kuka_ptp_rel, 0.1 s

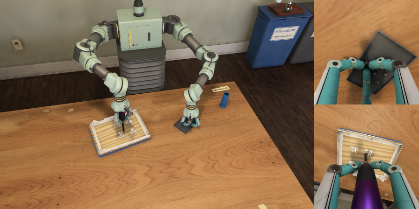R joints 105 24 -113 67 -101 96 -75, 618 -193 168, 1 -3 -100, -9 -100 3, 24, tips 0 -22 144, 17 9 144, -17 9 144. L joints 79 30 -93 73 -132 93 -65, 605 215 3, 8 6 -99, 11 -99 -6, 12, tips 0 14 132, 12 -7 132, -12 -7 133. Torso joints 301. Base. Camera 1464 -190 1165, -67 15 -73, 20 98 2

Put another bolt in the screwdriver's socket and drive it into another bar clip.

R: PTP_REL {A1 -0.04, A2 -0.13, A3 -0.01, A4 -0.27, A5 0.04, A6 0.06, A7 -0.16}
R: GRIP(9.0)
L: PTP_REL {A1 -0.01, A2 -0.04, A3 0.00, A4 -0.10, A5 0.03, A6 -0.01, A7 -0.06}
L: GRIP(12.2)
